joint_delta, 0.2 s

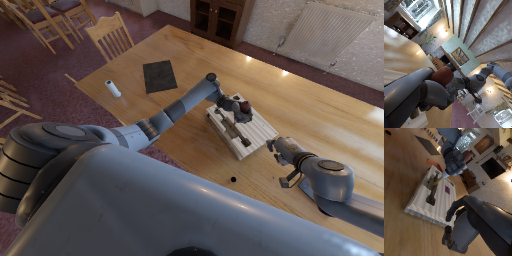R joints 84 103 -142 144 -22 -34 87, 378 -234 126, 16 -15 -98, 85 52 6, 1, tips 17 34 107, 25 59 109, 6 44 75, -13 40 67. L joints 28 12 -24 81 114 -88 10, 416 -83 208, -91 -42 2, -43 91 -1, 0, tips 38 -57 106, 24 -36 71, 6 -35 71, -12 -31 66. Torso joints 672. Base. Head 21 62. Camera 110 23 648, 43 17 -88, 36 -93 0

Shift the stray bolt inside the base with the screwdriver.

R500501500500500501499499t500500500i500499500m500500499r500501500 L503502501507500502506500t499496498i501493485m500493485r499490488 B500500500
